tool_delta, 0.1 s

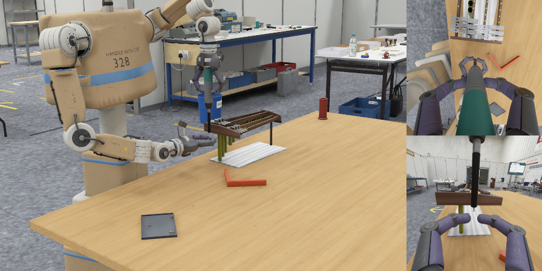R 14 519 1812, 76 -1 65, 65 0 -76, 10, tips 0 -14 130, 0 13 130. L 7 359 1810, -3 100 -2, 81 1 -59, 24, tips 0 22 130, 0 -18 131. Base. Camera 640, -1 27 96, 100 3 0

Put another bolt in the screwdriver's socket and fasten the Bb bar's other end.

R500500500500500500499t500500500i500500500 L499500486500500500485t500487492i500521486 B500500500
